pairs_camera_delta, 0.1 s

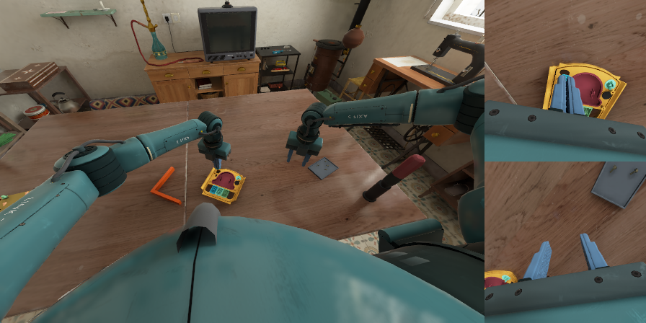R 214 -3 637, 0 64 77, 93 28 -23, 48. L -102 13 666, 0 63 77, 94 27 -22, 2. Base. Camera 580, 0 -63 -77

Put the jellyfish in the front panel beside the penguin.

R: position x=+0 y=+0 z=+0 | L: position x=+2 y=+6 z=+9 rotation rx=+0.4 ry=+0.3 rz=+0.3 grip=-2 | base forward=+0 left=+0 turn_left=+0.0
